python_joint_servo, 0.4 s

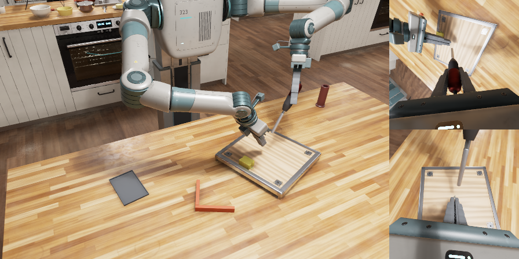R joints 73 22 -91 89 -85 56 -39, 593 69 96, -10 53 -84, 98 17 -1, 2. L joints 98 52 -101 125 -106 65 -55, 587 193 248, 36 -23 -90, -66 62 -42, 32. Torso joints 731. Camera 1320 -554 820, -74 34 -58, 42 91 0
right.servo_j([1.282, 0.377, -1.591, 1.552, -1.489, 0.971, -0.680])
right.gripper.move(0.002)
left.servo_j([1.717, 0.913, -1.764, 2.181, -1.855, 1.130, -0.966])
left.gripper.move(0.032)
torso.move(0.731)

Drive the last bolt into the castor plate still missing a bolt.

right.servo_j([1.311, 0.342, -1.613, 1.546, -1.496, 0.972, -0.641])
right.gripper.move(0.000)
left.servo_j([1.707, 0.907, -1.765, 2.186, -1.867, 1.124, -0.943])
left.gripper.move(0.023)
torso.move(0.732)
